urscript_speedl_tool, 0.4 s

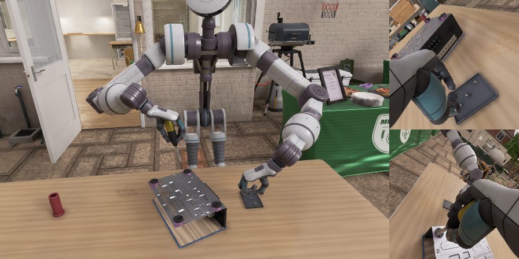R -98 504 1009, 17 99 -1, 98 -17 -5, 24, tips 21 34 152, 35 78 154, 8 80 154. L 247 738 904, -3 100 -4, 100 3 -2, 0, tips 24 -45 133, 27 -71 135, 9 -54 93. Base. Camera 782, 0 42 91, 100 1 0

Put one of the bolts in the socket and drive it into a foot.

speedl(in_tool([0.000, 0.000, 0.000, 0.00, 0.00, 0.00]), a=5) # right
rq_move(234) # right
set_thumb([0.000, 0.000, 0.000]) # right
set_index([0.000, 0.000, 0.000]) # right
set_middle([0.000, 0.000, 0.000]) # right
speedl(in_tool([-0.011, -0.001, 0.045, -0.05, 0.28, 0.25]), a=5) # left
rq_move(255) # left
set_thumb([0.000, 0.000, 0.000]) # left
set_index([0.000, 0.000, 0.000]) # left
set_middle([0.000, 0.000, 0.000]) # left
set_base([0.000, 0.000, 0.000])
